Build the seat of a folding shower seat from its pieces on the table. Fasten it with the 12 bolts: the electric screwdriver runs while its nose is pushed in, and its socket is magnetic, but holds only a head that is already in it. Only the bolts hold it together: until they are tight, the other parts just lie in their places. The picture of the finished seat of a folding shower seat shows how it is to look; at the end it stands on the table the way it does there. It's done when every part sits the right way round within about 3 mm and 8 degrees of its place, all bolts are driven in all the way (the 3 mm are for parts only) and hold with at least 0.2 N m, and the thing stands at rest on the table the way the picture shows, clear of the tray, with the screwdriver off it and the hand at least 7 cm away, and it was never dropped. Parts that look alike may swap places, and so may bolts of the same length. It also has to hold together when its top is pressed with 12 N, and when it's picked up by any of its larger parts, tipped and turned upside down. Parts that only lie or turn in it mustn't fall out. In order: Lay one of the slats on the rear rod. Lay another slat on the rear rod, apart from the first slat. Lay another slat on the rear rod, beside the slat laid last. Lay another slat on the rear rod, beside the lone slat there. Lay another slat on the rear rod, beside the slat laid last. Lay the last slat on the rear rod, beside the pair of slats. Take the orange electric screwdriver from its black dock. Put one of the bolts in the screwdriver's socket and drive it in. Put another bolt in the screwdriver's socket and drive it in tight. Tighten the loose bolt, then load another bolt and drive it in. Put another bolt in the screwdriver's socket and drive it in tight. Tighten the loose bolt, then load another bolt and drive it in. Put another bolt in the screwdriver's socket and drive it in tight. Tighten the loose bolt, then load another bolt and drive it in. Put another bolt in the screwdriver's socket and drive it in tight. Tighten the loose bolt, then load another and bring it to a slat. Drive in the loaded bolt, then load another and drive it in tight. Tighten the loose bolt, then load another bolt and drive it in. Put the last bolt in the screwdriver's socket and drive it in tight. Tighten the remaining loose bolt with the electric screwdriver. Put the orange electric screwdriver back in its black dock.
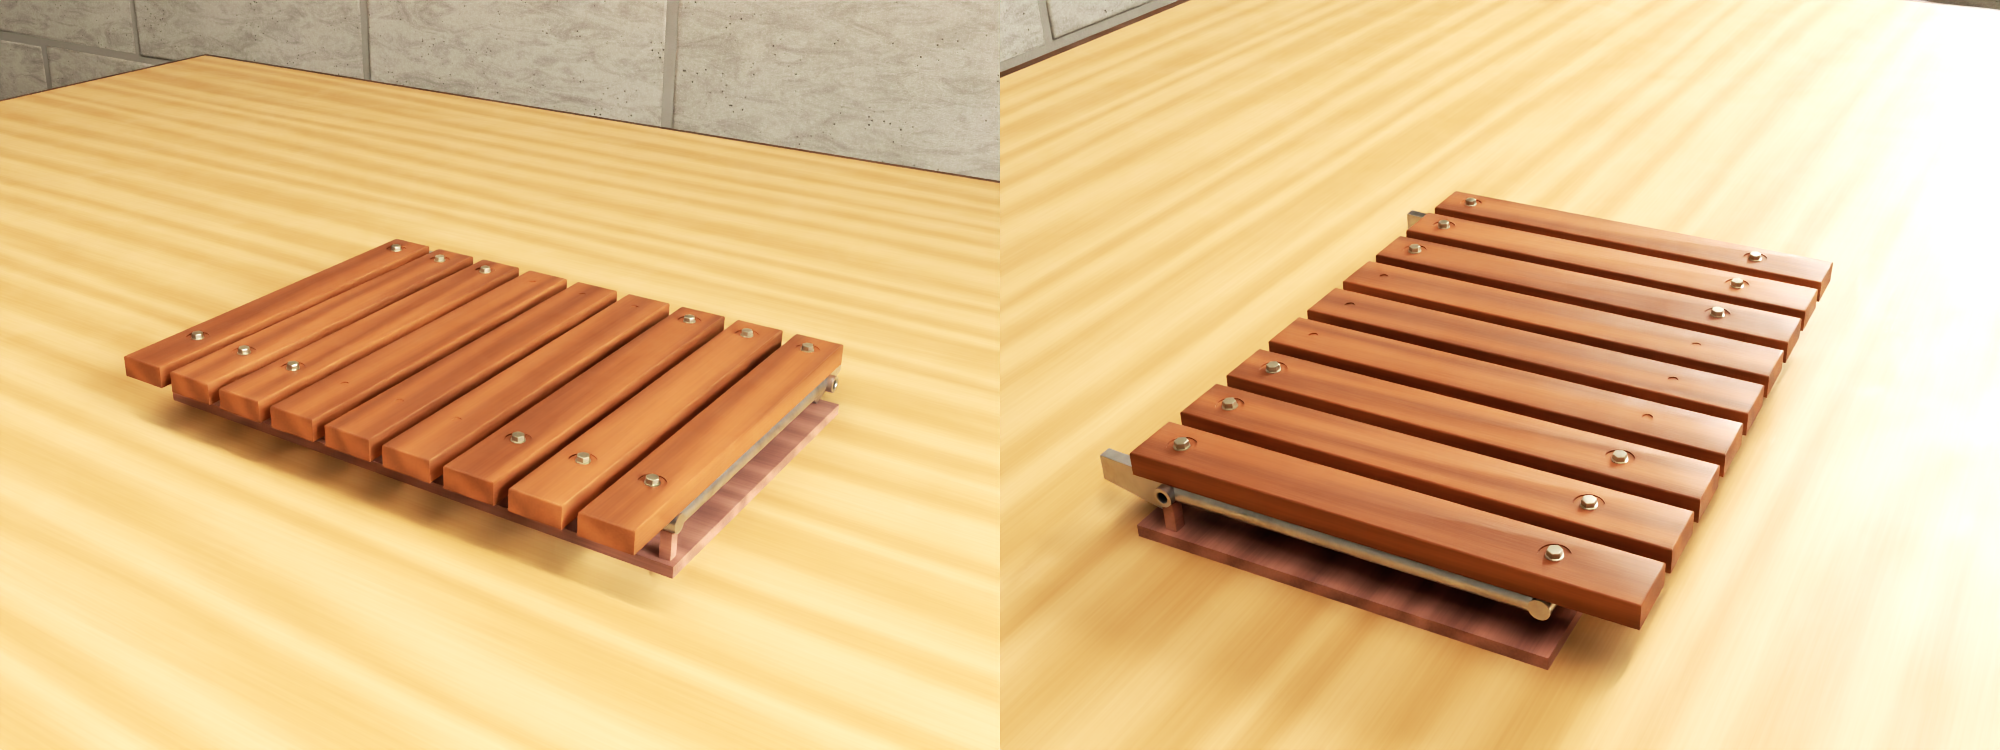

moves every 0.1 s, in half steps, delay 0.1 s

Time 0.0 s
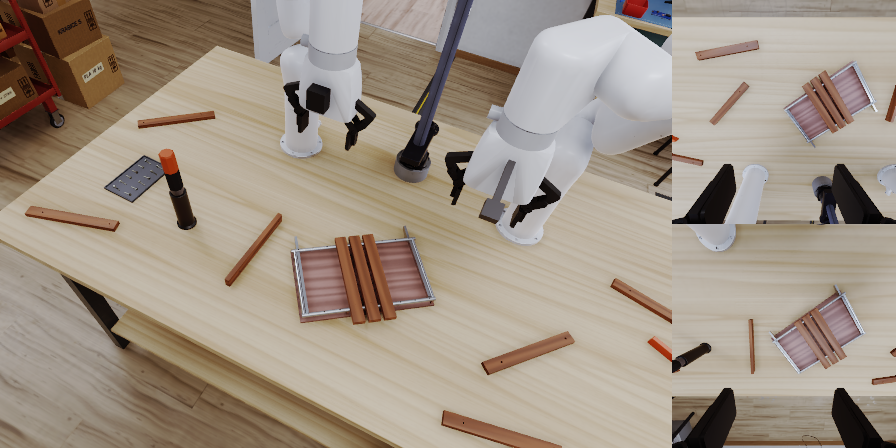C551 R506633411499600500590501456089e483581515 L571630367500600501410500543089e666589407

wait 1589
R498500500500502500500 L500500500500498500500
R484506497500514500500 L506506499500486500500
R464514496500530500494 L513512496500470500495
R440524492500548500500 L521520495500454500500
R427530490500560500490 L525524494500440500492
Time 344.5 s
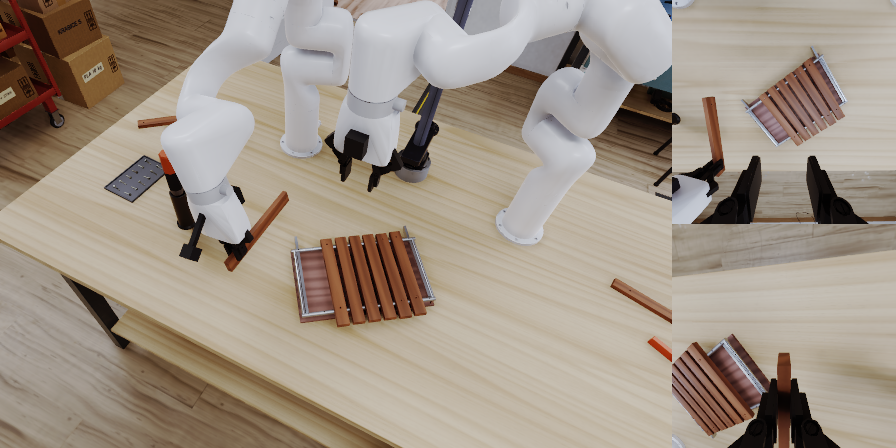C551 R465683381527595487415531544011e488584479 L523641394501600499590499457046e623582428

R532400440476498449500
R530396440474498449500
R529402446474500449500
R534410455474500447500
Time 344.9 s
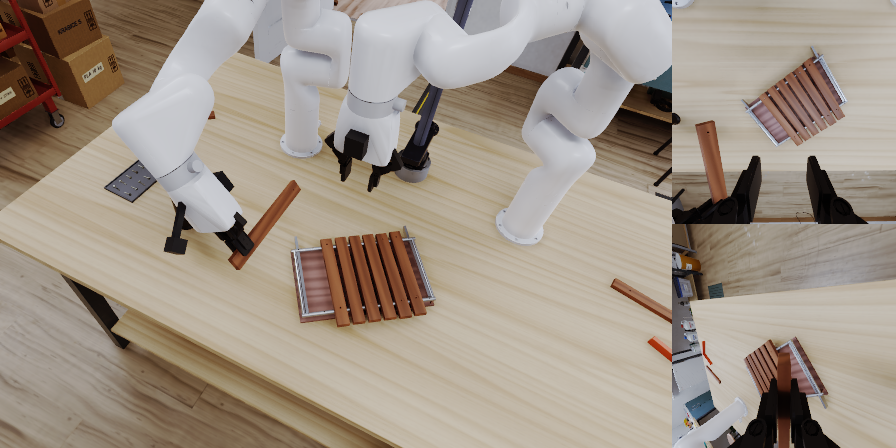C551 R472659368561574471435568534011e483586477 L523641394501600499590499457046e623582428

R534432479474498447500
R531452507472498449500
R536482538474500449500
R542504566474500447500
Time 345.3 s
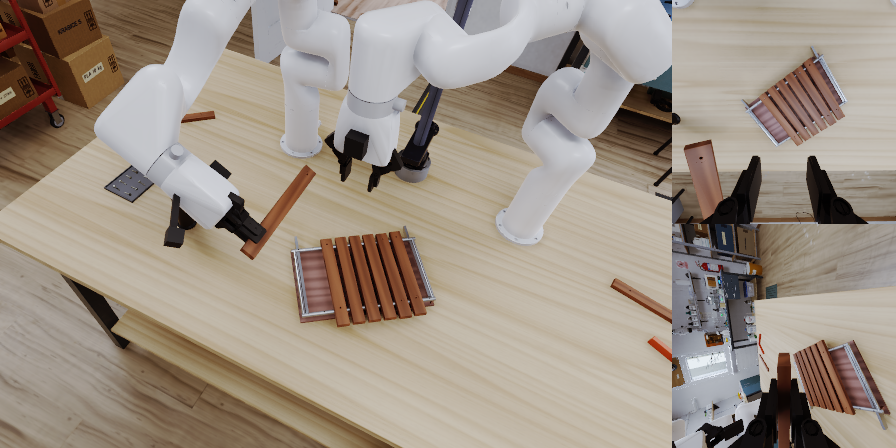C551 R478649367580546462459589521011e481586477 L523641394501600499590499457046e623582428

R541522582476500449500
R542530588476500451500
R554528564480500460500
R570522528486500471500
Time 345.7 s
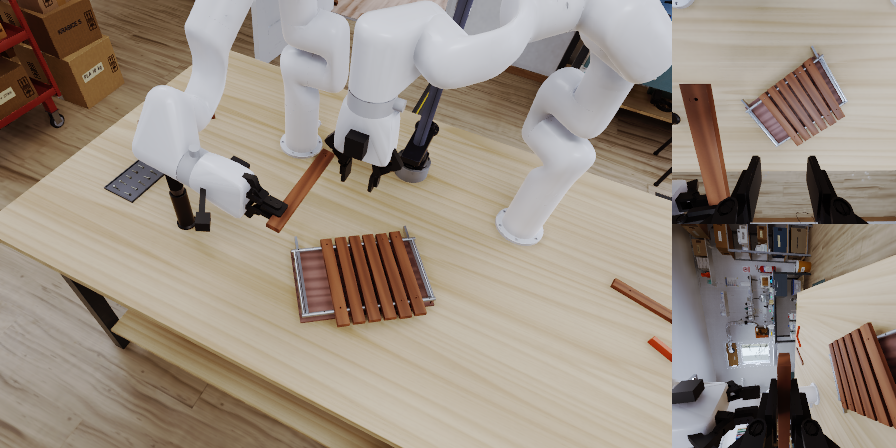C551 R488654385590507456494600503011e480585482 L523641394501600499590499457046e623582428

R590512493492498485500
R594510469
R577506462
R561502472
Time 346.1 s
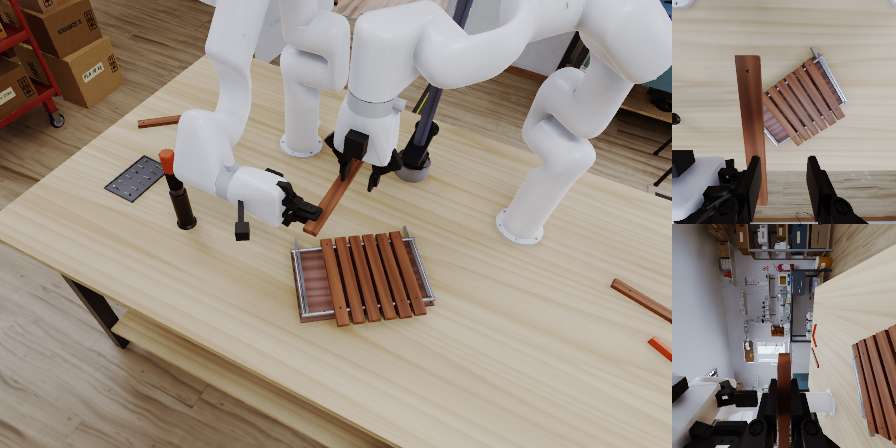C551 R507656381591499458501600500011e482585479 L523641394501600499590499457046e623582428

R531500483
R513500492500500500500
hold
hold
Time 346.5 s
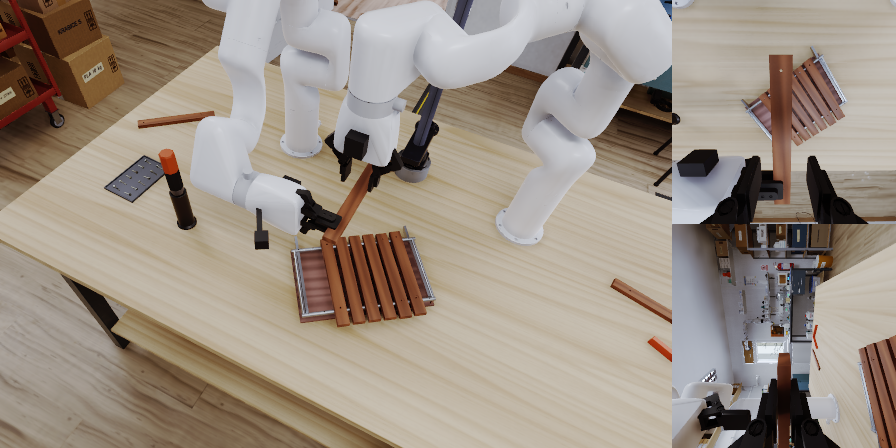C551 R511656378590499457501600500011e483585479 L523641394501600499590499457046e623582428

hold
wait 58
L500502500
L498520502
L495542503
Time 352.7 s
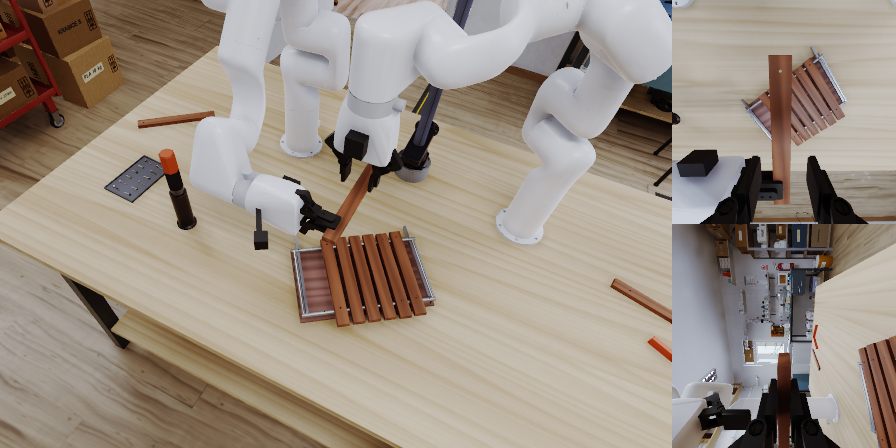C551 R511656378590499457501600500011e483585479 L522642394500600499590499457046e623582428

L495548503498500500500
L496540501498500502500
L498530502
L500528500
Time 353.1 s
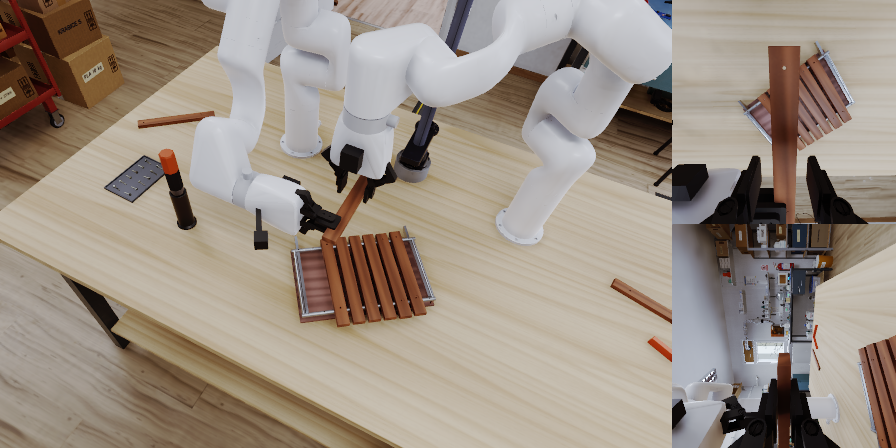C551 R511656378590499457501600500011e483585479 L522651395500600498590499457046e623582428

L500516498
hold
hold
L500498500500500500460
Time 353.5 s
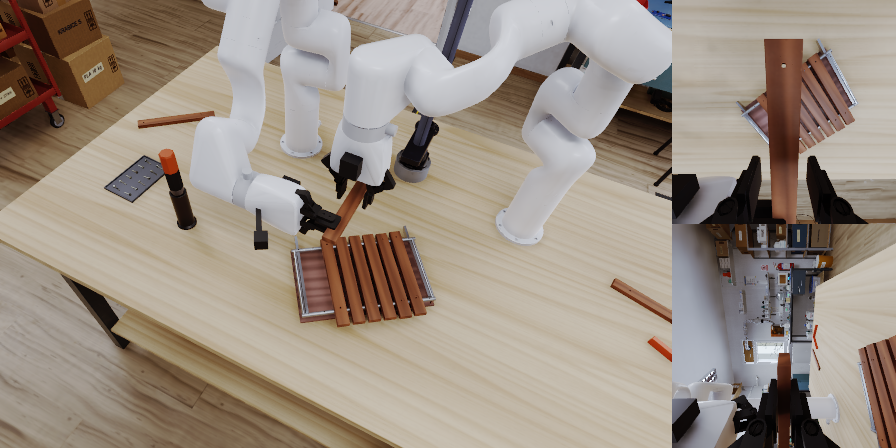C551 R511656378590499457501600500011e483585479 L522654394500600498590499457046e623582428

L500498500500500500460
L500500500500500500460
L500500500500500500463
hold
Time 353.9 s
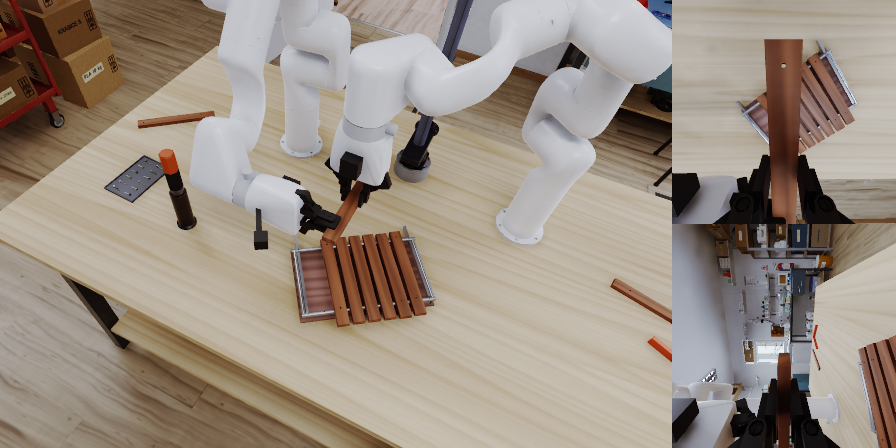C551 R511656378590499457501600500011e483585479 L522653394500600498590499457027e623582428

hold
hold
hold
hold
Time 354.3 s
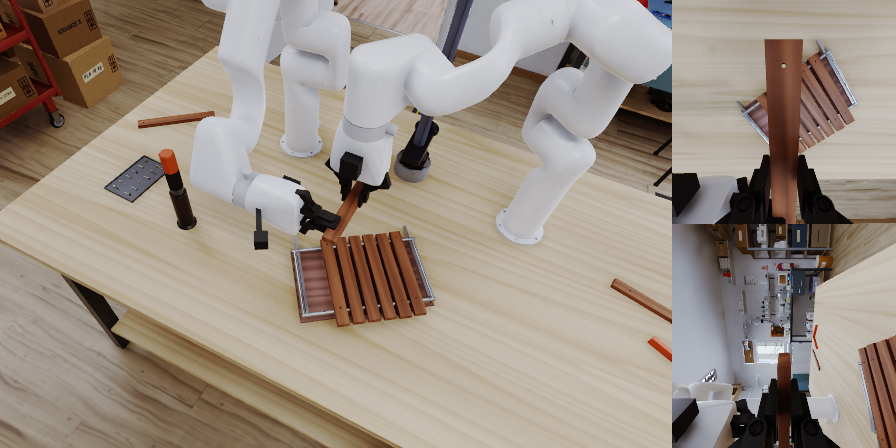C551 R511656378590499457501600500011e483585479 L522653394500600498590499457026e623582428

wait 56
R502500500500500500506
hold
R502498500500500500514
R500498500500500500512
R500500500
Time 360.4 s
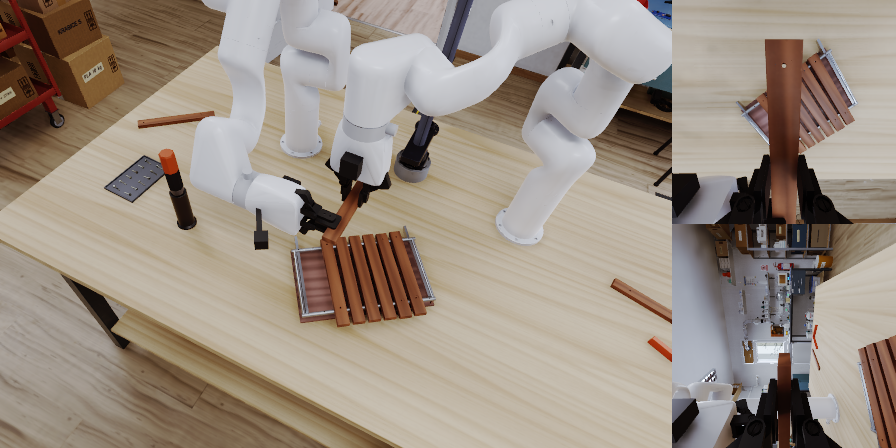C551 R511656379590499457501600500016e483585479 L522653394500600498590499457026e623582428

hold
R500500500500500500515
hold
hold
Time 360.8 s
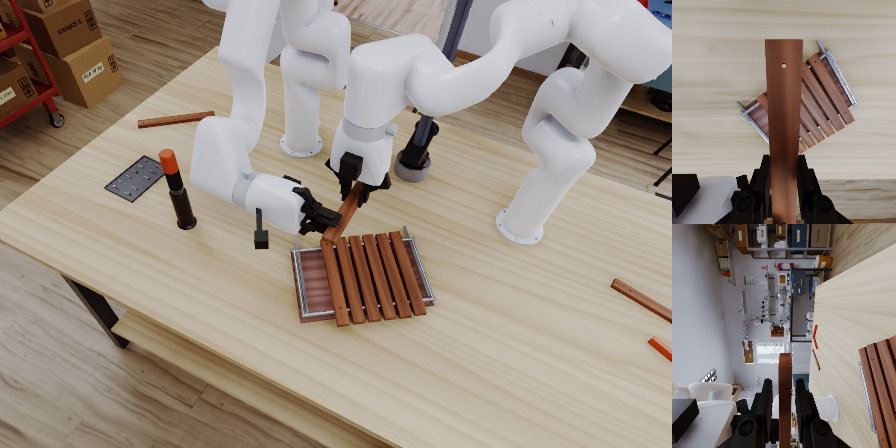C551 R511656379590499457501600500024e483585479 L522653394500600498590499457026e623582428

hold
hold
hold
R500500500500500500507
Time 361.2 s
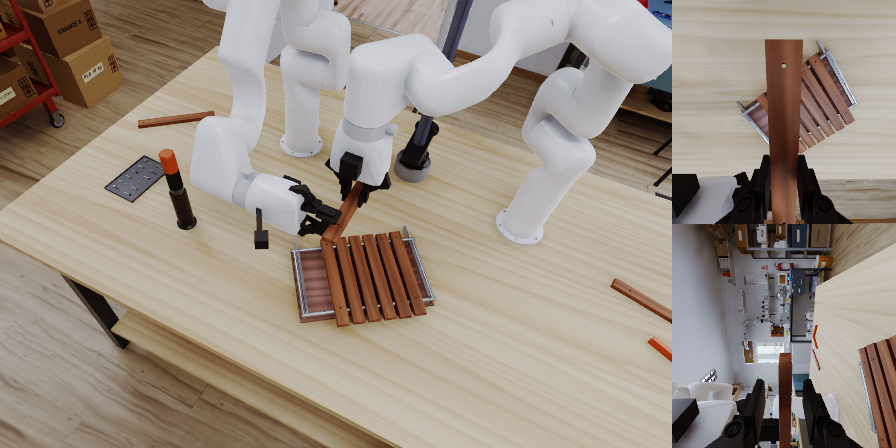C551 R511656379590499457501600500038e483585479 L522653394500600498590499457026e623582428

hold
hold
hold
R496500501
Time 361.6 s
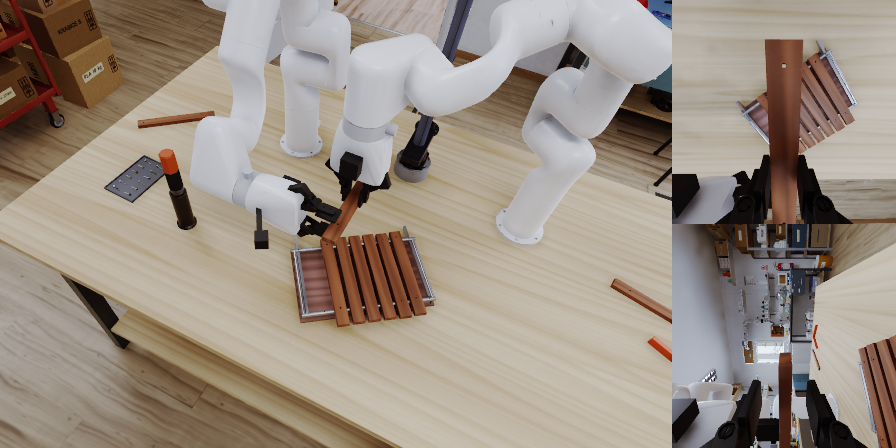C551 R511656379590499457501600500045e483585479 L522653394500600498590499457026e623582428

R485500508
R467500517
R449500526
R442496531502500498500 L500496500
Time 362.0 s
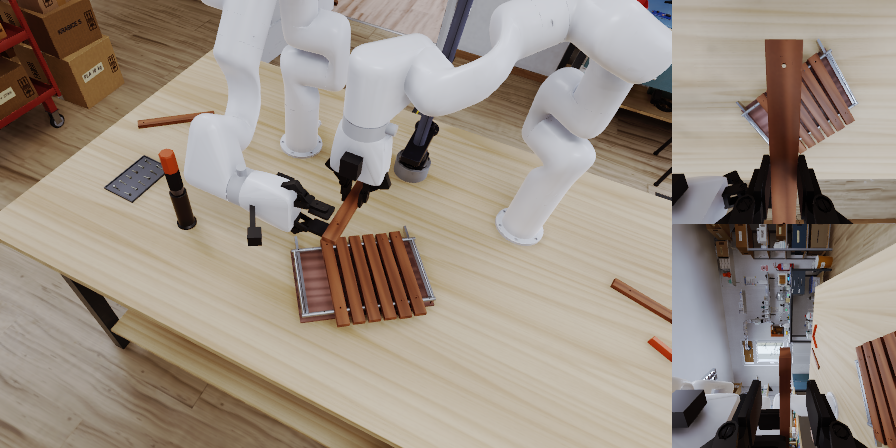C551 R506656381590499457501600500045e483585480 L522653394500600498590499457026e623582428

R445484529508500499500 L498490500500498500500
R457462527518500499500 L492496497500494500500
R468430521533502497500 L486524490500486500500
R478410521547504496500 L481558483500476500500
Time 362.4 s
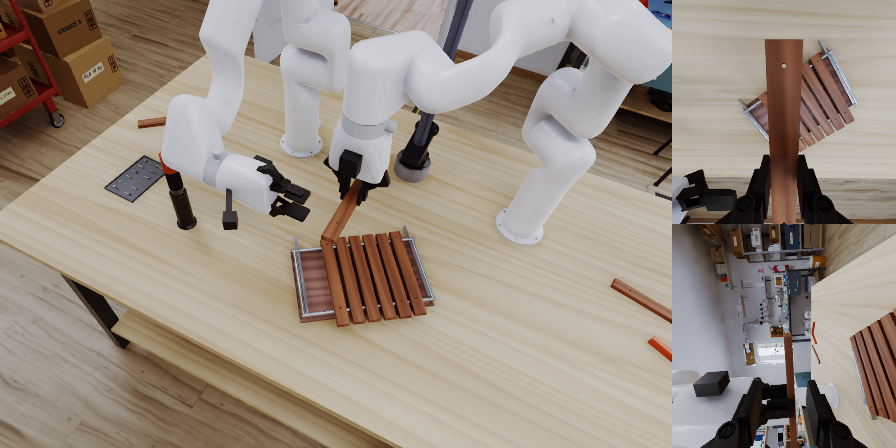C551 R495648387590504456503599513045e483582488 L520654394500600498592499461026e621583427

R478410525553506497500 L471580477500468500500
R470430538554506495500 L465590476502464500500
R460452556554510495500 L463600476502462500500
R452474571554512495500 L464598472500462502500
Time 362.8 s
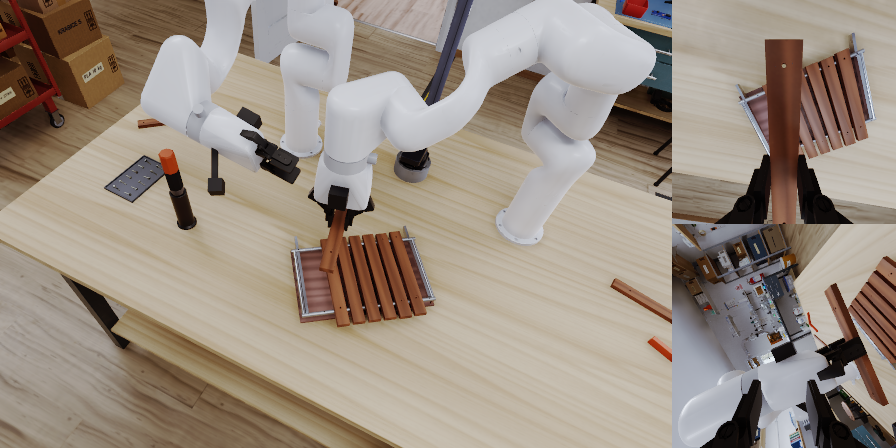C551 R490633393588516456507589545045e488580500 L515670389502600499598498482026e614585424

R443490586556514495500e517502559 L462598473500462502500
R440500592556512495500 L466594474500464502500
R440502592551514496500 L469580479499470504500
R438502593551516496500 L476572484500478502500
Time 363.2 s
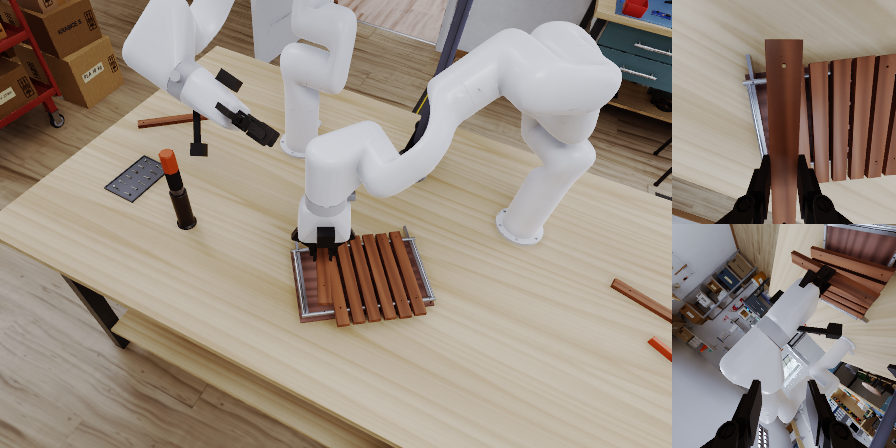C551 R478631411584531456516564575045e492580513 L507689383501600500600499509026e602592420

R436502593551518496500 L487562490500488502500
R438500591551518496500 L493546493500494502500
R432500594551522498500 L499540496
R434504595551522498500 L502534498
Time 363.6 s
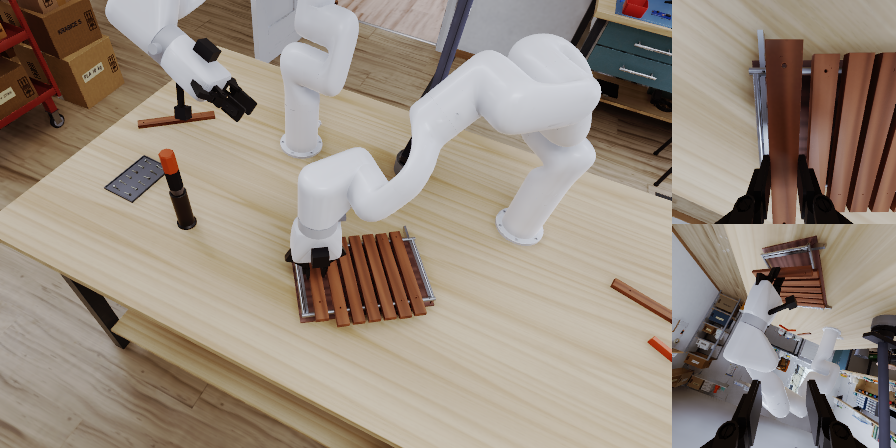C551 R463632433578547457532529590045e497581520 L505703381501600500599499517026e595598417

R436502595549524498500 L500514500
R435500597549526498500
R434498595547528498500
R434500591547528498503 L500500500
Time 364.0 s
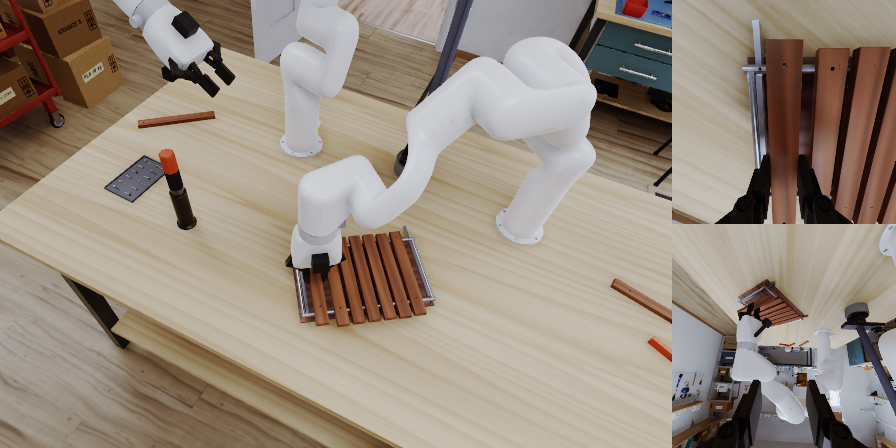C551 R449632452570560461550498586045e498581520 L505705381501600500599499517026e594599417

R432502592547530500500 L500500500
R434504591545532499500
R430506594542536501497
R432506590540534501500
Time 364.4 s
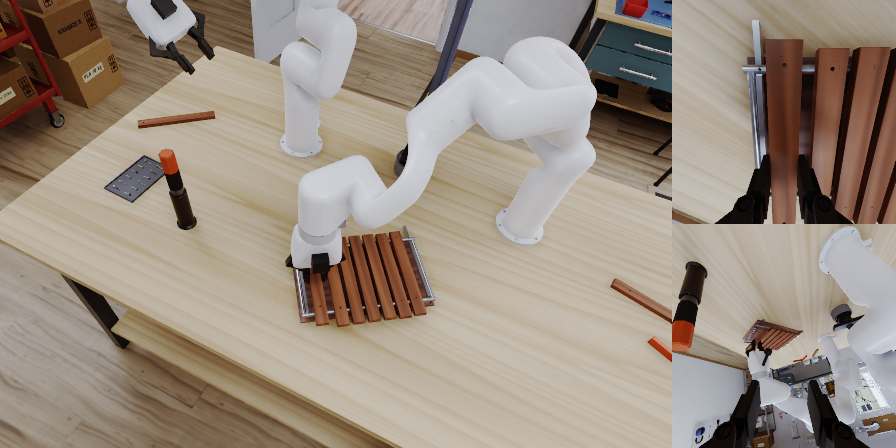C551 R435632471561571465570473566048e496581517 L505705381501600500599499517026e594599417

R432504592540536503500
R432504594540538503500
R434500595538540504500
R435502597536542502500
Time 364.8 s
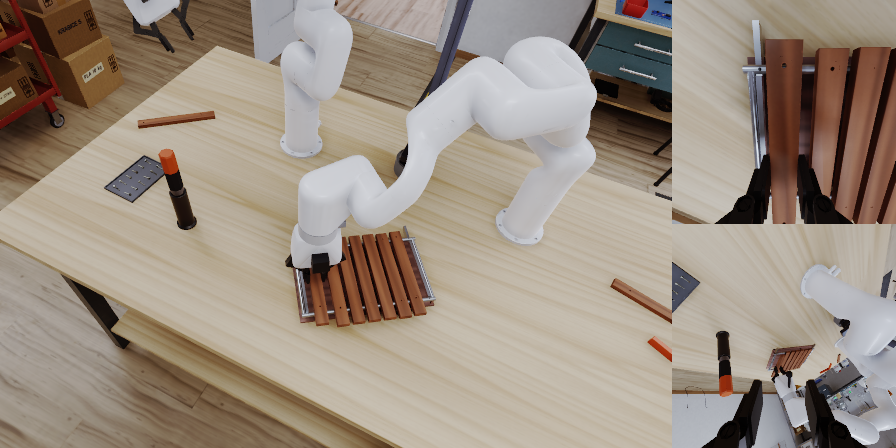C551 R421633491551581471585460535043e491580514 L505705381501600500599499517026e594599417

R435502597536542506500
R439506589534542506500
R439508585534544506500
R444520580532544505500
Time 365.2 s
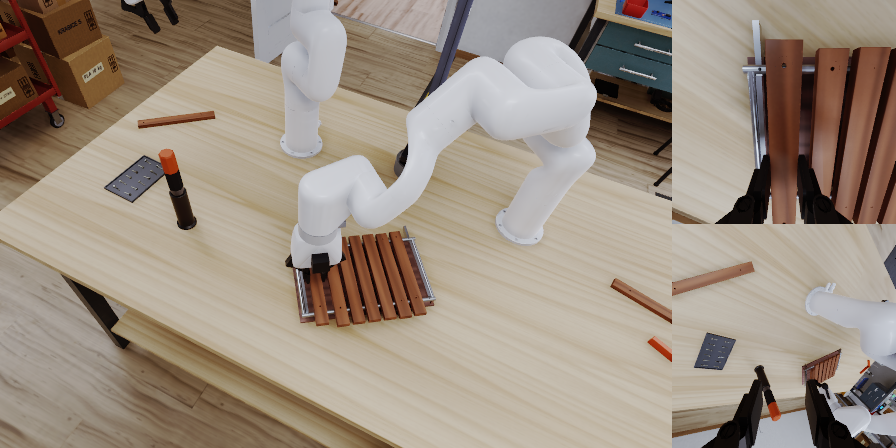C551 R409633508540589476591459501043e487580511 L505705381501600500599499517026e594599417

R453538563529544509500
R463558551529546511500
R477578531525546510500
R483598515523548510500
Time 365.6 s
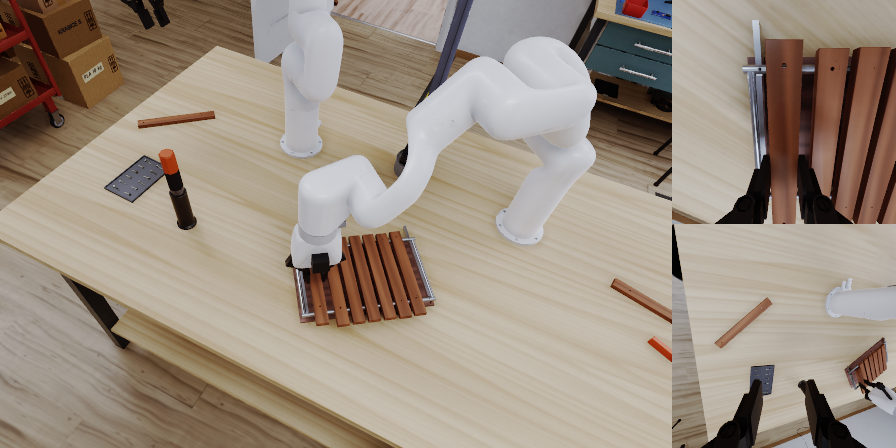C551 R399645522527595485585469458043e485580511 L505705381501600500599499517026e594599417

R489606508522548512500
R491614505522550514500
R495616503520550515500
R500620502517550517500
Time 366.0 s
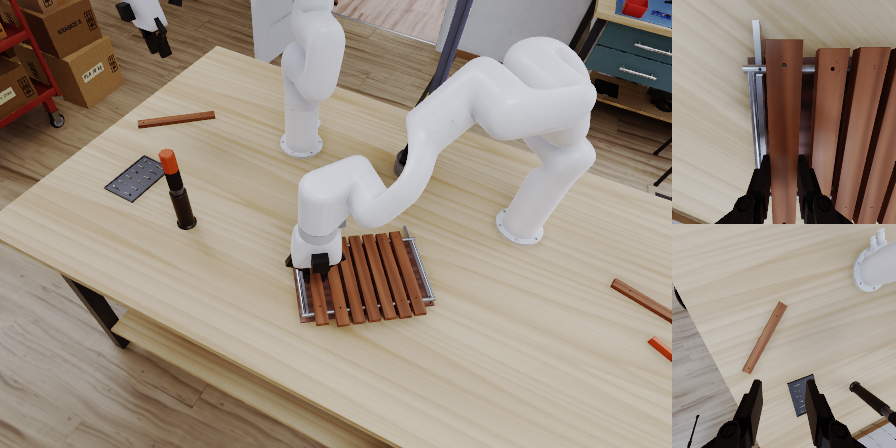C551 R397668524515598492565484426043e489580513 L505705381501600500599499517026e594599417

R500618500515550519500
R498614502513548518500
R498610502512544516500
R500600502510534512500
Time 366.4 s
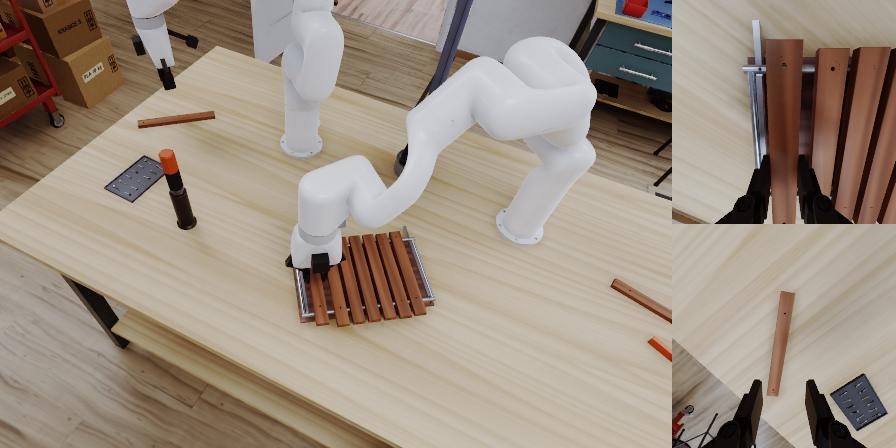C551 R396691525503600499537498407043e487580511 L505705381501600500599499517026e594599417

R500572502
R502550498503504505500
R502522498
hold
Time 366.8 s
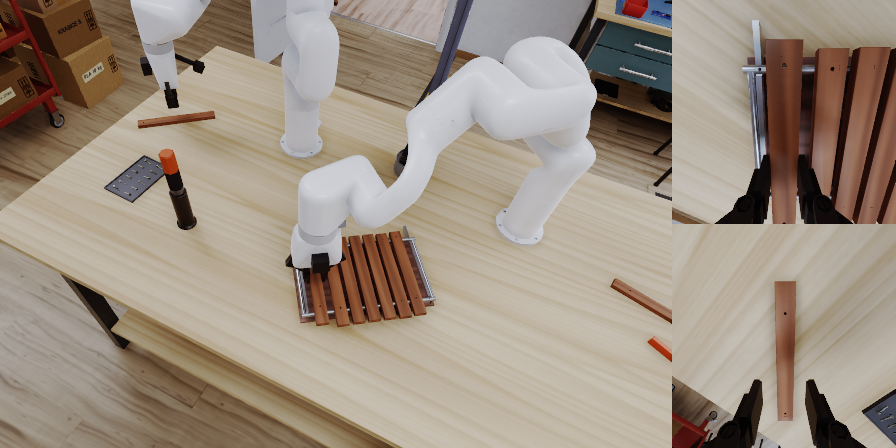C551 R397702526499600501529502404043e481580509 L505705381501600500599499517026e594599417

R500500498500500500500
hold
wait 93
R500502500
R500516500 L500508500498500500500
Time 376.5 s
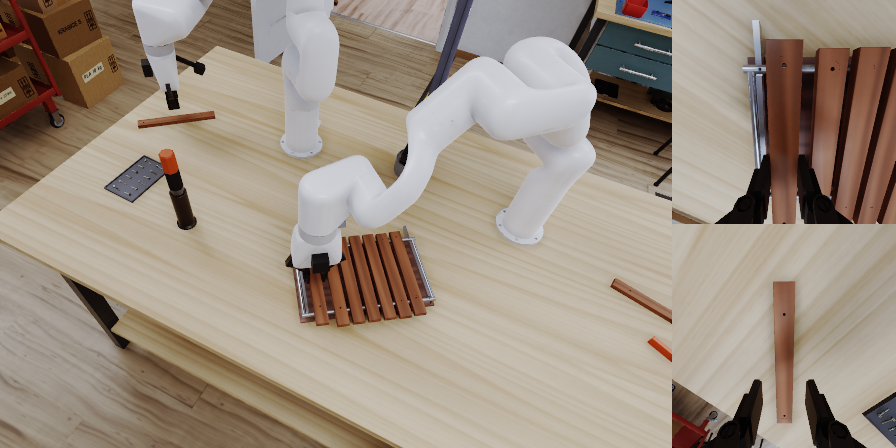C551 R397702526499600501529502404043e481580509 L505705381501600500599499517026e594599417

R500534498 L500514500
R500546498 L500520502498500500500
R498546502 L498514500
R498540502500498502500 L498514500
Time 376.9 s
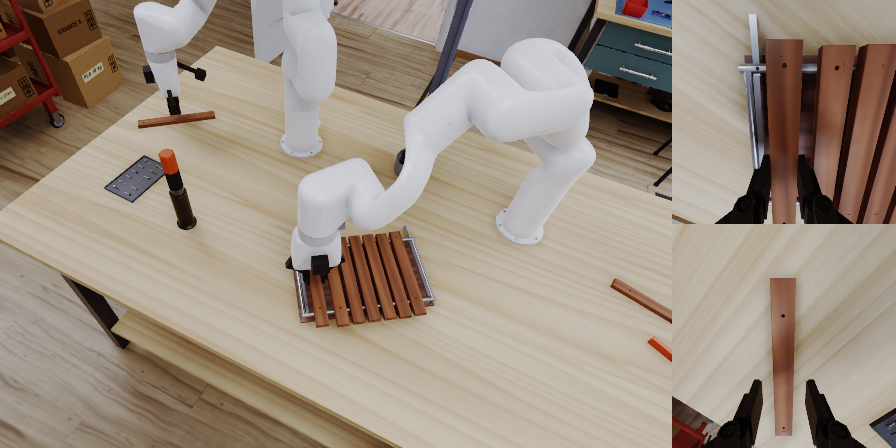C551 R397708525500600501529501404043e476581506 L505707381501600499599499517026e593600417

R500532500 L500514498
R500526500
R502524500500500500460 L500502500500500500514
R502516500500500500460 L500502500500500500505
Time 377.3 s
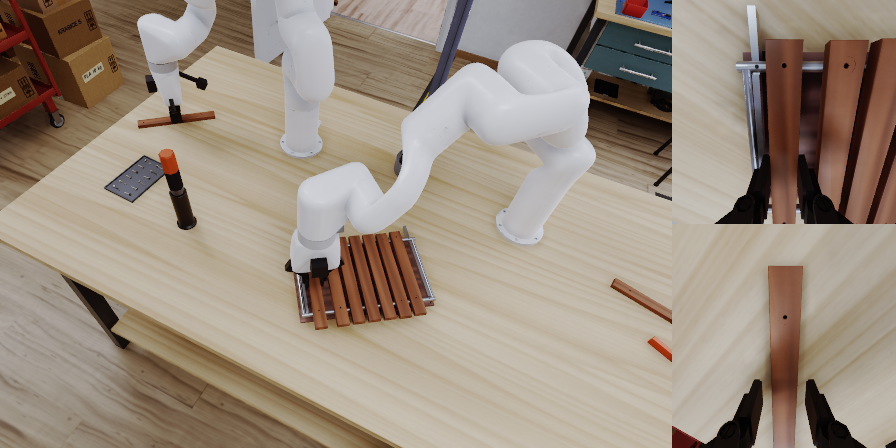C551 R397716526499600501530501405043e468584503 L505710381501600499599500517026e592600417

R498504500500500500460
R500500502
R500500502500500500466
R500500500
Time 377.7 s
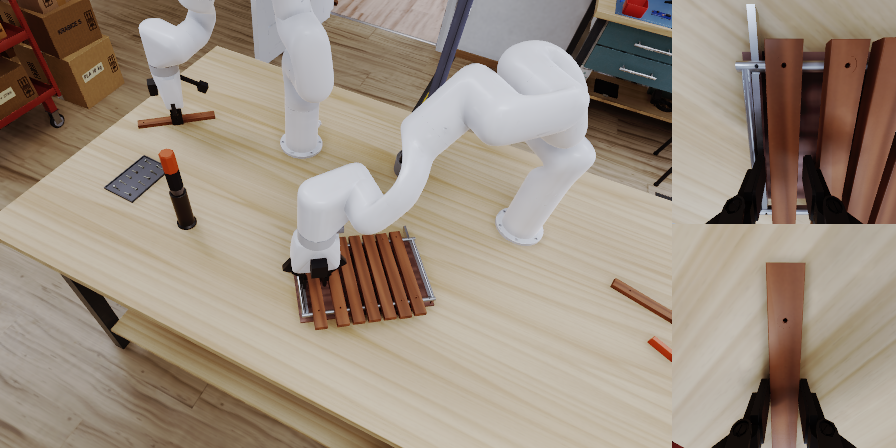C551 R396717526499600501530501405026e467584503 L505710381501600499599500517033e592601417

R500500500 L500500500
hold
hold
hold
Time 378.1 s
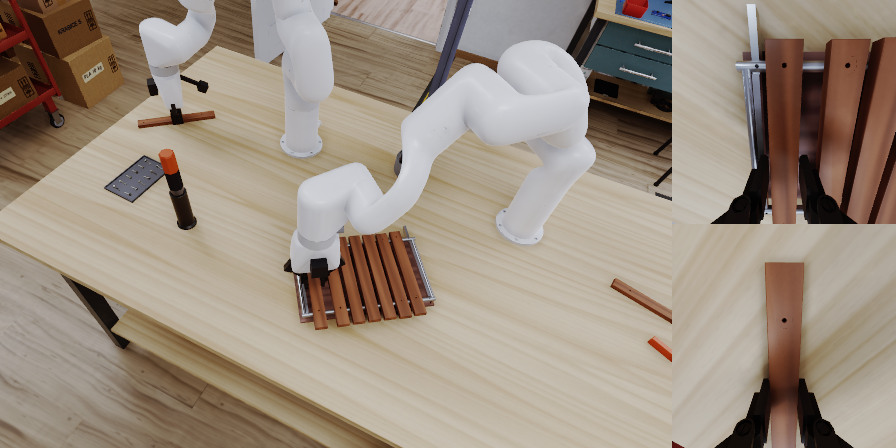C551 R397717526499600501530501405025e467584503 L505710381501600498599500517031e592601417

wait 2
L500498500
L500490500
L500480500
L498478500500506500500
L496484499500516500505
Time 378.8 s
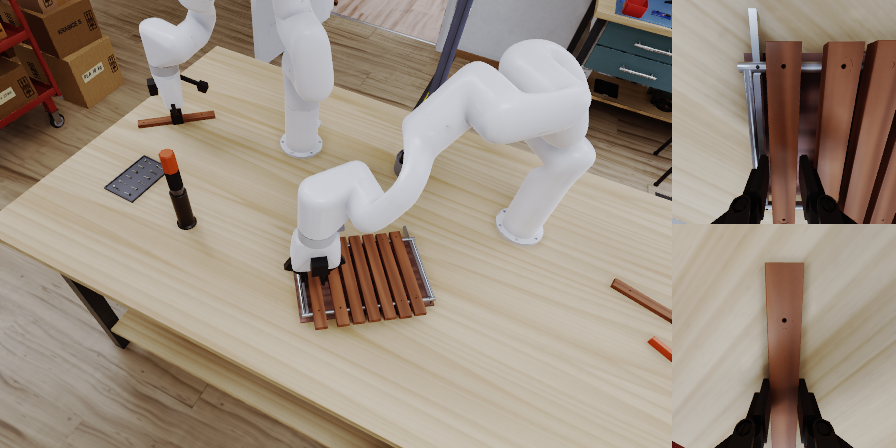C551 R397717526499600501530501405025e467584503 L505707381501600498599500517031e593599417

L492494499500542498500
L484498497500570500511
L482504499500588498500
L482504499502594500509
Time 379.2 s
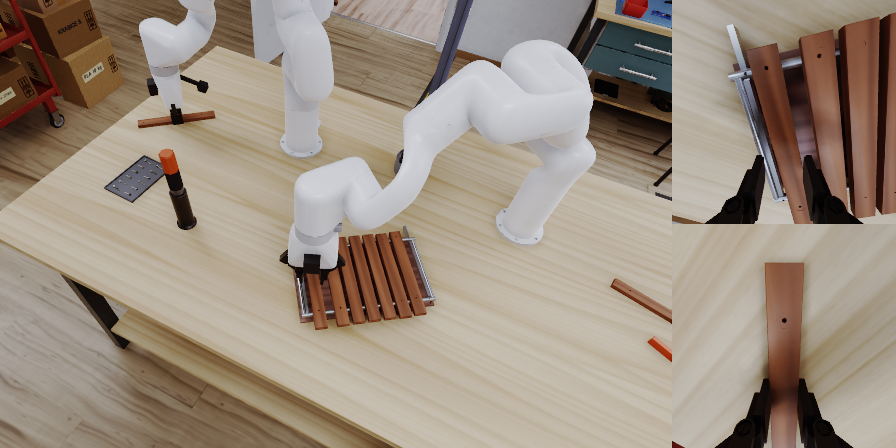C551 R397717526499600501530501405025e467584503 L503706381500600498599499488043e593600415

L482500497502596500500
L483502495500594500515
L484504499500594498500
L482504499502590500515
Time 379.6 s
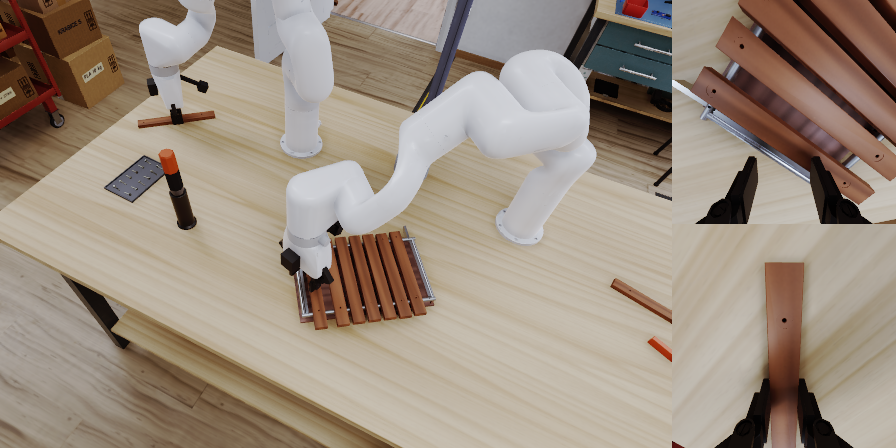C551 R397717526499600501530501405025e467584503 L499707380500600499563499422062e592604410

L487508496502574500500
L492518499500552500508
L498524502500528500500
L504522499500510500500
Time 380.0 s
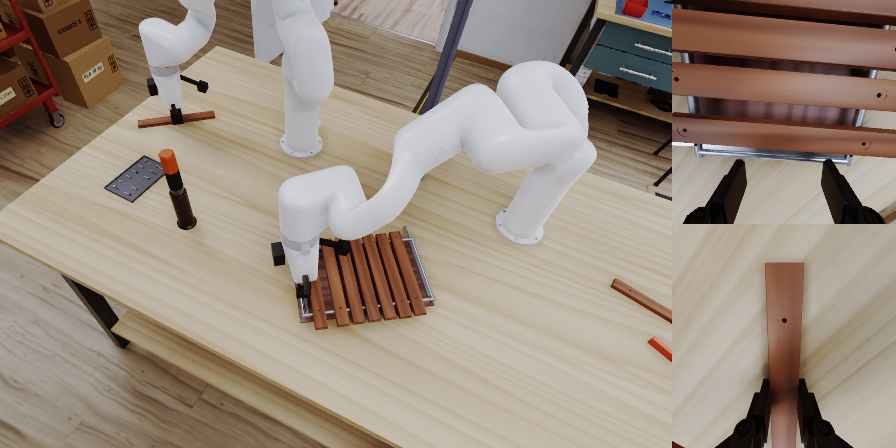C551 R397717526499600501530501405025e467584503 L496709380500600500518500402076e591607406

L512514498
L513506504
L512498502
L514500502
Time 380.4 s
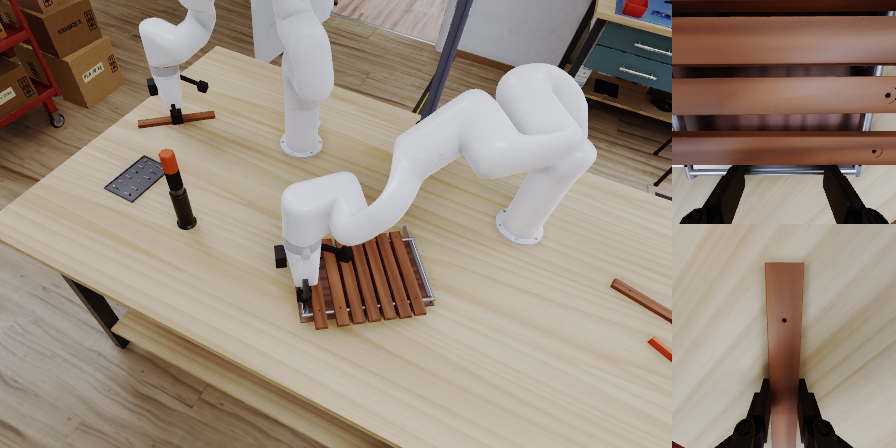C551 R397717526499600501530501405025e467584503 L498712380500600500517500401076e591606406

L510500502
L506498501
L504500501
hold
